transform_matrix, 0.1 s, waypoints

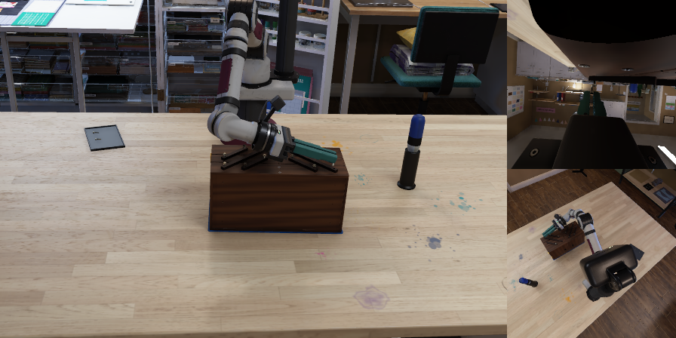R 482 136 191, 4 96 -28, -100 5 2, 6. Camera 1669 -161 808, -87 9 -48, 8 100 4
matrix: -0.029 -0.999 0.040 0.482 -0.283 0.047 0.958 0.136 -0.959 0.017 -0.284 0.191; gripper: 0.006

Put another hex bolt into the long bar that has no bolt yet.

matrix: -0.024 -0.999 0.042 0.482 -0.280 0.047 0.959 0.138 -0.960 0.012 -0.281 0.187; gripper: 0.000
